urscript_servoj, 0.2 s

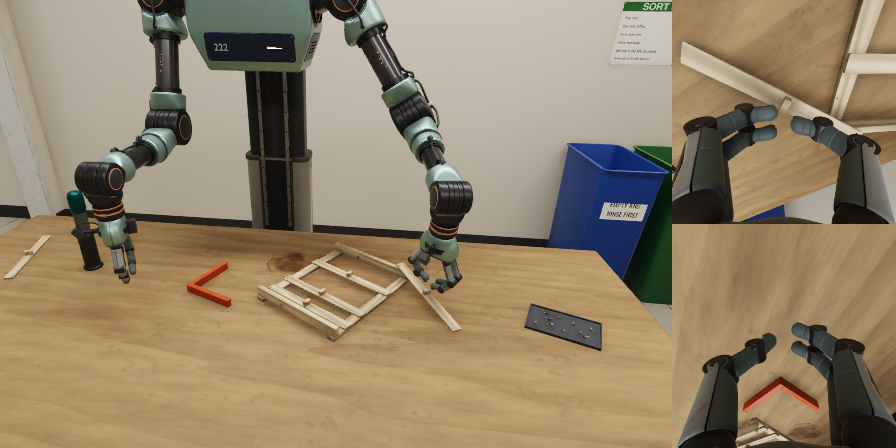R joints 9 -1 80 0 -90 155, 458 -227 69, -3 1 -100, -90 -43 2, 16, tips 0 -17 145, 12 16 147, -12 16 147. L joints 3 33 69 37 -84 44, 371 478 50, -14 -6 -99, -55 -83 13, 12, tips 0 15 129, 12 -14 131, -12 -14 131. Torso joints 864. Base. Camera 1240 361 605, -90 -11 -43, -13 99 1
servoj([0.1533, -0.0167, 1.3957, 0.0023, -1.5784, 2.6997]) # right
rq_move(222) # right
set_thumb([0.000, -0.017, 0.145]) # right
set_index([0.012, 0.016, 0.147]) # right
set_middle([-0.012, 0.016, 0.147]) # right
servoj([0.0446, 0.5832, 1.2052, 0.6402, -1.4593, 0.7692]) # left
rq_move(230) # left
set_thumb([0.000, 0.015, 0.129]) # left
set_index([0.012, -0.014, 0.131]) # left
set_middle([-0.012, -0.014, 0.131]) # left
set_torso([0.864])
set_base([0.000, 0.000, 0.0000])

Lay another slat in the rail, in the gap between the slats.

rq_move(221) # right
set_thumb([0.000, -0.018, 0.145]) # right
servoj([0.0473, 0.5791, 1.1966, 0.6364, -1.4541, 0.7653]) # left
rq_move(229) # left
set_thumb([0.000, 0.016, 0.129]) # left
set_index([0.012, -0.015, 0.131]) # left
set_middle([-0.012, -0.015, 0.131]) # left
